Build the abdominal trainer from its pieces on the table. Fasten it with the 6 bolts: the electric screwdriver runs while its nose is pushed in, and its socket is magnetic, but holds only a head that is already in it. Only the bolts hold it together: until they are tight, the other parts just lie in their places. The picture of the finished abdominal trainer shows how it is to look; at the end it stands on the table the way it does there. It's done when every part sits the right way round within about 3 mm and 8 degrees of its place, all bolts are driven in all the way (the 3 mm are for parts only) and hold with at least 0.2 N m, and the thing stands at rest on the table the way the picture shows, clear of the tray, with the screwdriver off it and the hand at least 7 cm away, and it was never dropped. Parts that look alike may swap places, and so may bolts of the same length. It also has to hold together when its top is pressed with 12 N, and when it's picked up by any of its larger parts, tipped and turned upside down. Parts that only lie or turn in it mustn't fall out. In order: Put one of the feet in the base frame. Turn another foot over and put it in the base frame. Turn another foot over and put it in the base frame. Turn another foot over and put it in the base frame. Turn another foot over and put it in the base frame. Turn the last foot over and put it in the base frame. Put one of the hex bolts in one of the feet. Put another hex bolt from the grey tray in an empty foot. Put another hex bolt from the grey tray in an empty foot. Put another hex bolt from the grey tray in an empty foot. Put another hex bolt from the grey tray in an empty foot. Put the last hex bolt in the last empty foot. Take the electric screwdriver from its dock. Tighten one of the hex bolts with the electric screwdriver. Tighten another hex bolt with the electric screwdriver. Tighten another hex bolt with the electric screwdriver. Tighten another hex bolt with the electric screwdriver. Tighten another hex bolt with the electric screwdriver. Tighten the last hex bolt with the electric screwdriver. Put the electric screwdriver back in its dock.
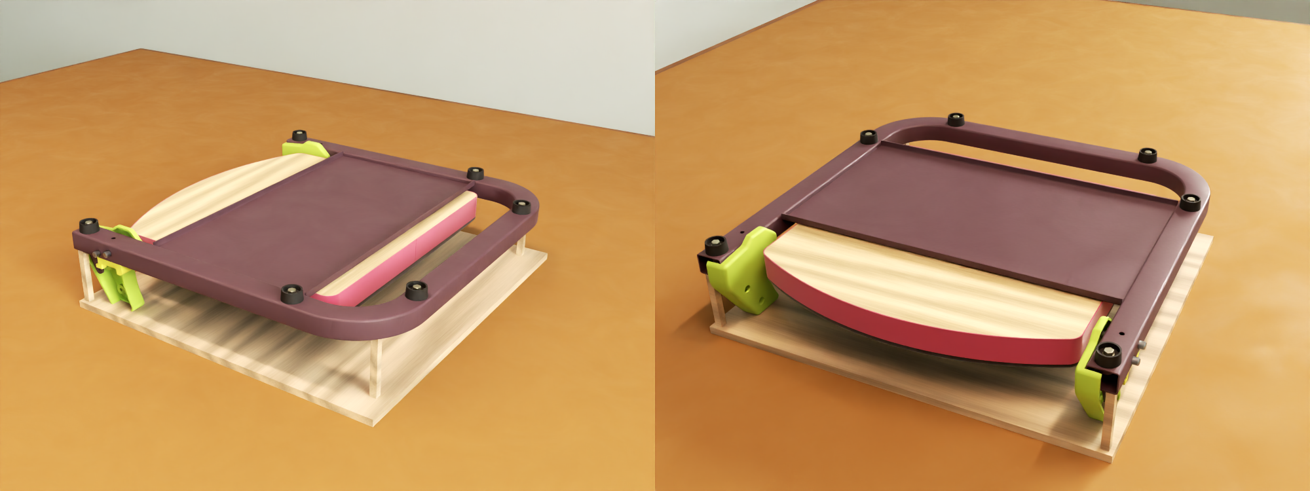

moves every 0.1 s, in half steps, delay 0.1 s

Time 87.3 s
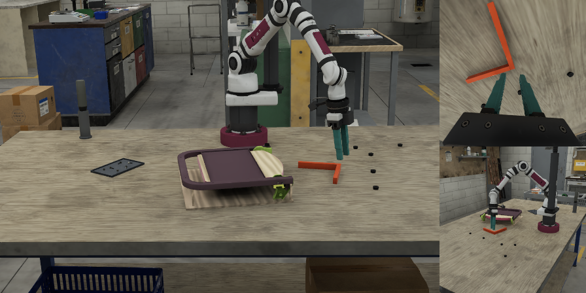C517 R592653690514599499559493580030

R569516483482474485500
R563516484483478487500
R553514488486480487500
R542514489490484490500
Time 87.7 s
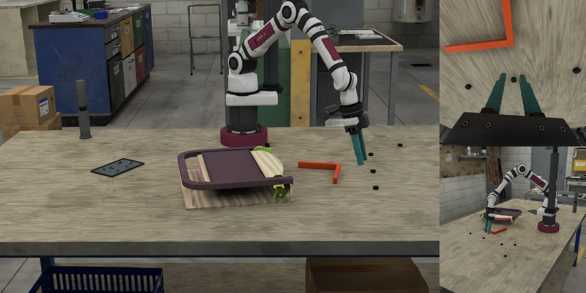C517 R606656687524597491543498590030

R530518492492488493500
R519516493494494494500
R508510498
R502502499499500498500
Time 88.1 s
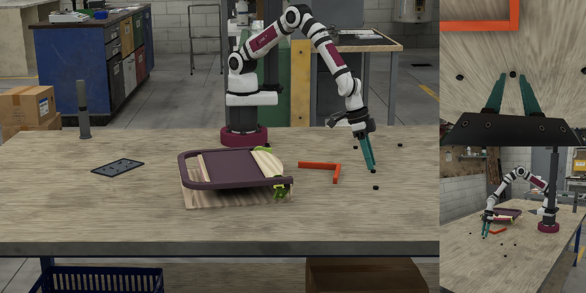C517 R611659685529595488536501593030

hold
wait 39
R500502500
R500504500
R498506501
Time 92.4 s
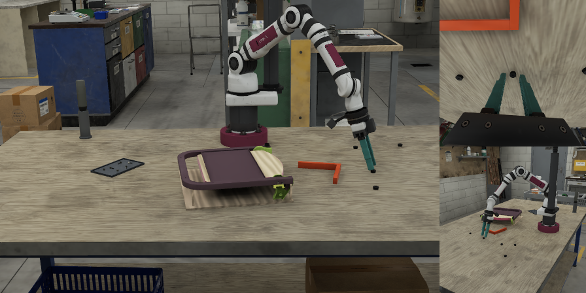C517 R611659685529595488536501593030

R498508501
R498508501
R500508500
R500508500
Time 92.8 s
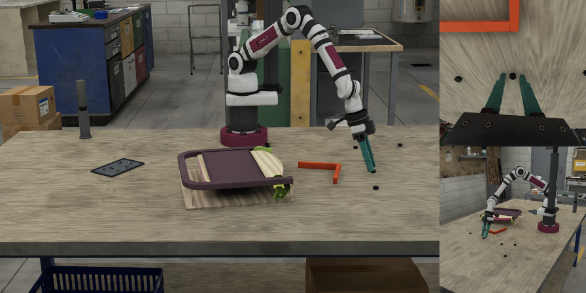C517 R611661685529595488536501593030

R500506500
R500504500
hold
R500502500
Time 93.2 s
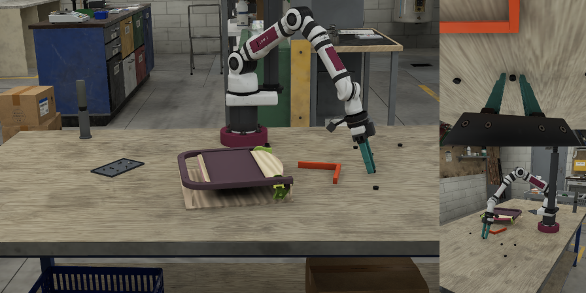C517 R611662685529595488536501593030

R500504500
R500504500
R500500500
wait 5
R500500500500500500482
hold
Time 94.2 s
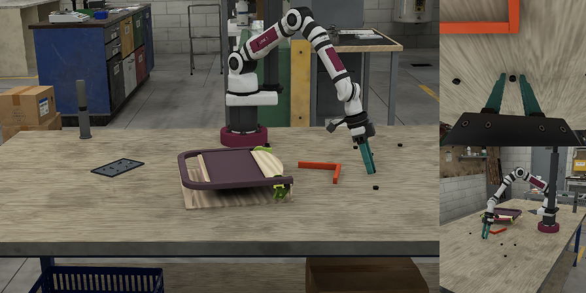C517 R611662685529595488536501593030

hold
hold
hold
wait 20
R500496500
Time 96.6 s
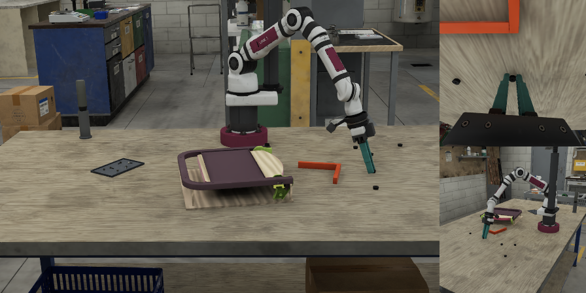C517 R611662685529595488536501593015

R500492500
R500490500498496504500
R500492500496492509500
R498496501495488515500
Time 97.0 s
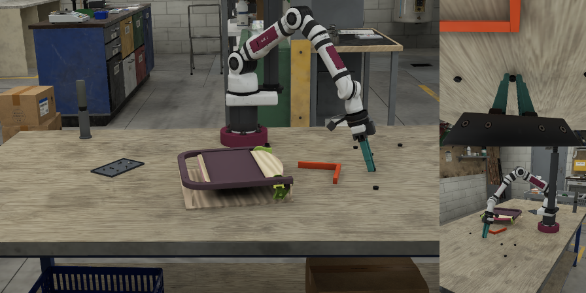C517 R611661686528595487535503594015

R498498501491484521500
R497498502489480525500
R497498499488480528500
R497498499488480528500
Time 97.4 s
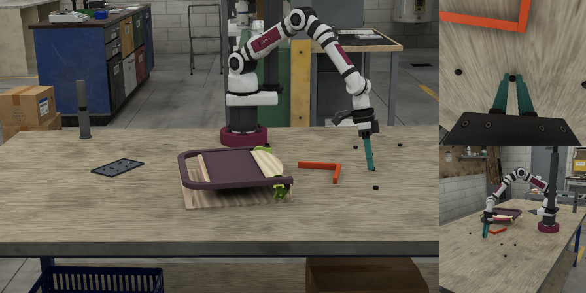C517 R610660686515598484522512597015

R498498501488478528500
R500498500488478528500
R500498500488478530500
R499498498487478529500
